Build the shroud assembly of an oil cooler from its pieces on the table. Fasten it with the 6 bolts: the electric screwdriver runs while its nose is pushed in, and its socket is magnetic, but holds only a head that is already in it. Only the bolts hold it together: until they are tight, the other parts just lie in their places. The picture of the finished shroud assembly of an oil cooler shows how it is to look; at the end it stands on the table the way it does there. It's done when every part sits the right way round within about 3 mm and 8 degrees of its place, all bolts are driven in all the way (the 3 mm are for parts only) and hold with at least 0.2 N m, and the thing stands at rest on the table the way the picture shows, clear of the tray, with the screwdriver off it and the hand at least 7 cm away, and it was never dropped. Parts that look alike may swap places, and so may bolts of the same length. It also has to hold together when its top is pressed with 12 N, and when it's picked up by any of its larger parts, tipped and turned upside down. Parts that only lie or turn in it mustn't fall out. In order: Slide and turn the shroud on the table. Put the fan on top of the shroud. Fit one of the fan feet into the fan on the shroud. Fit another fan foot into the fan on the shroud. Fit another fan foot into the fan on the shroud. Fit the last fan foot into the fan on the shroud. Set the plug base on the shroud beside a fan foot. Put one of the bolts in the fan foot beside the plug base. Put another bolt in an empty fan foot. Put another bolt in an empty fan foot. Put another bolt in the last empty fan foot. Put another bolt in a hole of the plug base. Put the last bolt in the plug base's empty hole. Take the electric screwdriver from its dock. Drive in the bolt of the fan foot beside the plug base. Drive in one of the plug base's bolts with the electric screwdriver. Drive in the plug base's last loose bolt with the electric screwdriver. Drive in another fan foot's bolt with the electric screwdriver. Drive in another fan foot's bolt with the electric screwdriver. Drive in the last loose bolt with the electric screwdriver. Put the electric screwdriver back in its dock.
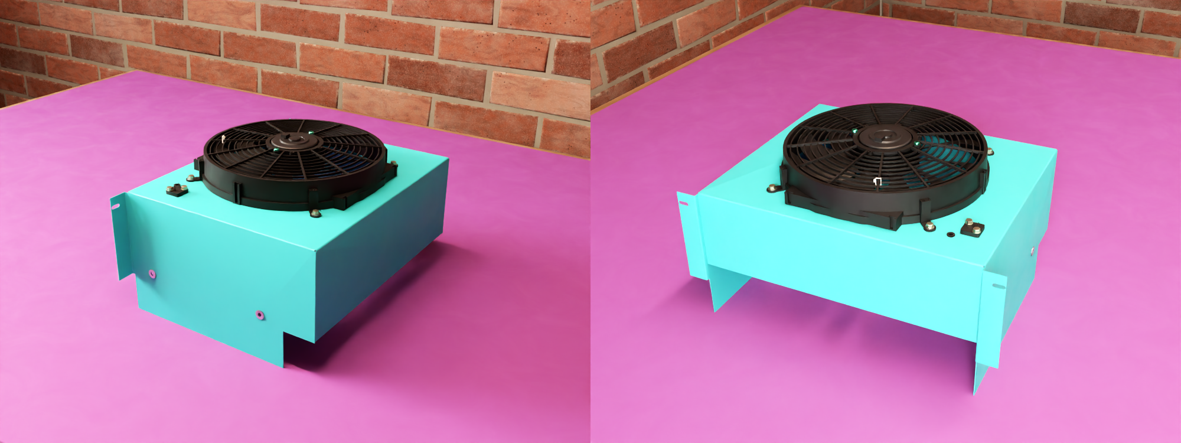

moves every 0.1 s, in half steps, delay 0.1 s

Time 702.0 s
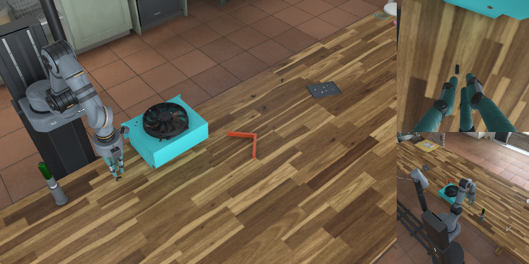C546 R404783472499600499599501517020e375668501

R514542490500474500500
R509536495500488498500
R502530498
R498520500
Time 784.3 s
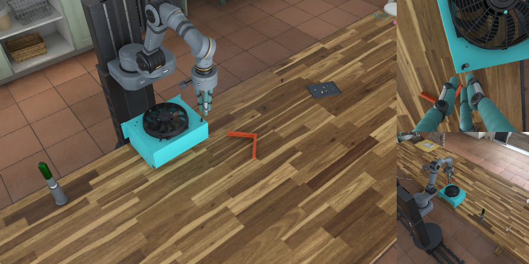C546 R492751524500600500408500540019e453664566

R490520498500504500500
R487530496500506500500
R489536494500506500500
R492532497500504500500
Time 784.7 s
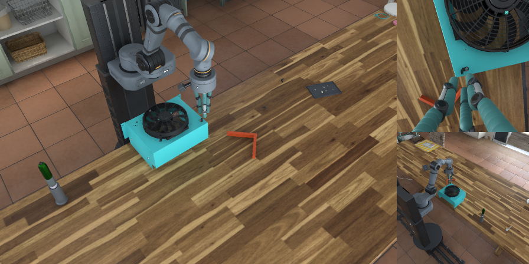C546 R491755523500600500409500542019e453665565

R496522499
R498510502
hold
hold
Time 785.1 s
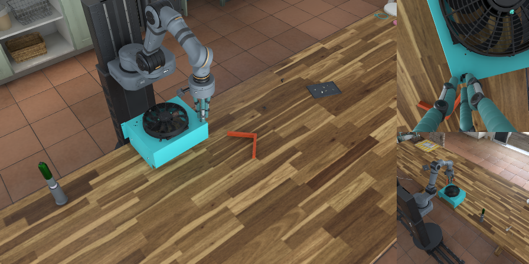C546 R490760523500600500410500544019e453665564

R502500500500500500481
hold
hold
hold
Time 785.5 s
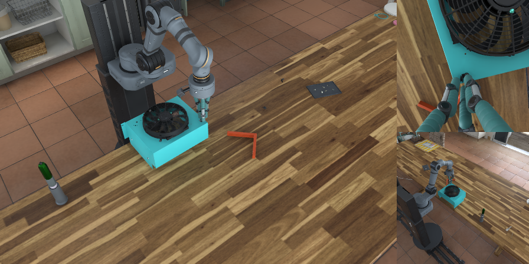C546 R490760523500600500410500544007e453665564

hold
hold
hold
hold
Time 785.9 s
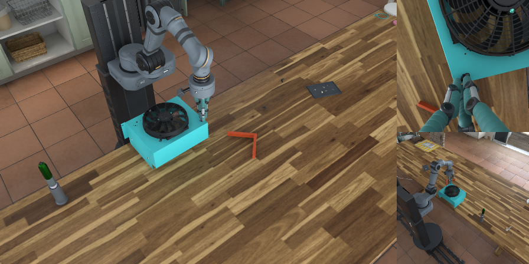C546 R490760523500600500410500544005e453665564

hold
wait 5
R498494500
R498484498
R496474497500508500500
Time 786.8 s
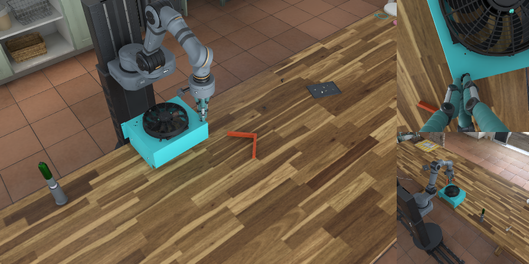C546 R490760523500600500410500544005e453665564

R494470497500518502500
R490476496502532502500
R490486496502546500500
R490492496500556500500
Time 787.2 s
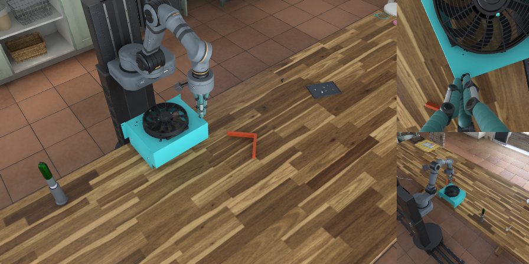C546 R488754522499600500417499556005e452664565

R488494498500558500500
R488494498500558500500
R489494494500558500500
R487494494500558500500
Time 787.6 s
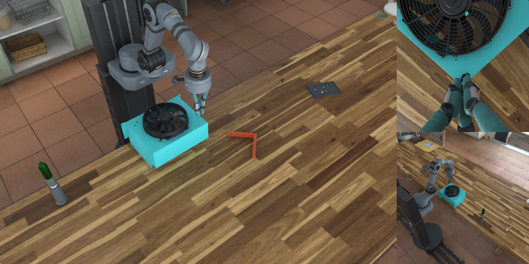C546 R486752522500600500448500586005e451664566

R487494494500558500500
R487496496500558502500
R488496496500558502500
R488494498500558500500
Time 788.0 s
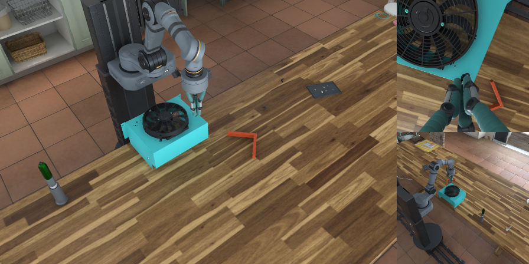C546 R483751521500600500490500600005e451663567

R487494496500558500500
R487494496500558500500
R488494496500558500500
R488494498500558500500
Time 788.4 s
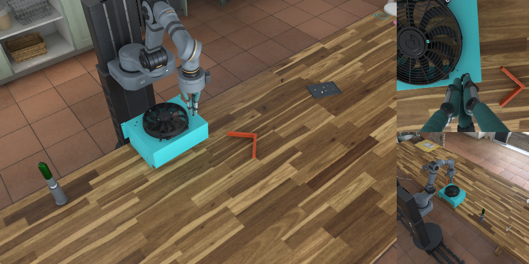C546 R480750520500600500534500594005e450663568

R486494498500558500500
R488496496500558500500e506500511
R488498496500558500500
R490502496500556502500
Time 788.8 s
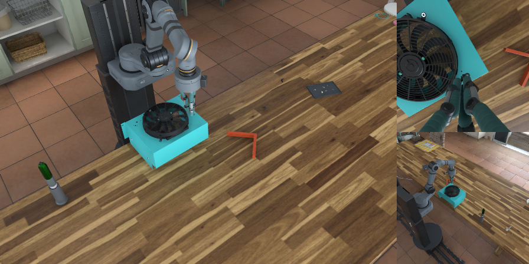C546 R478749519501600500572499570005e450663570

R488504496500550502500
R490512496500536500500
R492524499500518500500
R494526499
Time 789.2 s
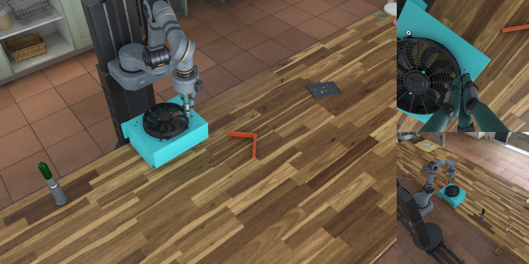C546 R476750518501600500592500539005e451663570

R498518500
R500508500
hold
hold
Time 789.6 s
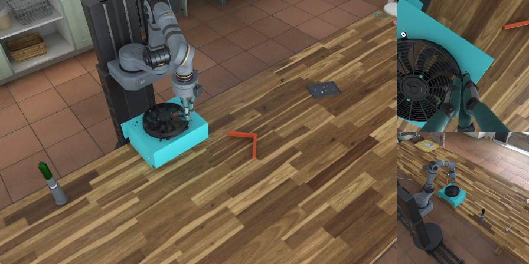C546 R475754518500600500593500537005e451664569

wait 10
R498502500
hold
R498502500
hold
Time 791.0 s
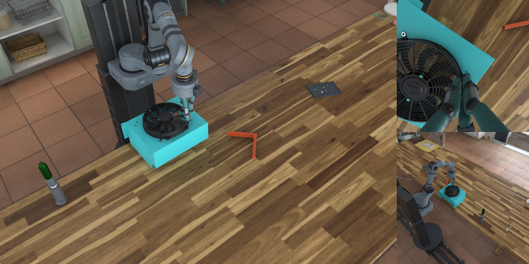C546 R475754518500600500593500537005e451663569

R500502500
R500502502
hold
R500500502
R500502500
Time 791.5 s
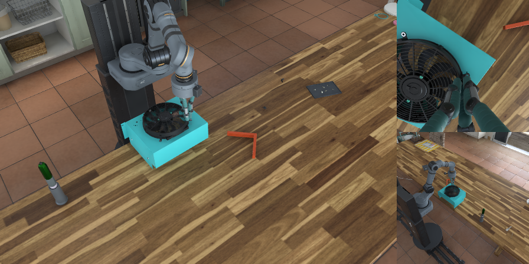C546 R474755518500600500593500537005e451663570

R498502498
R499502496
hold
R500502500
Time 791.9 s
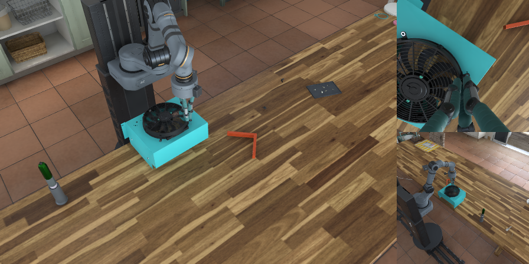C546 R474755518500600500593500537005e451664569

R500502502
R499502504
hold
hold
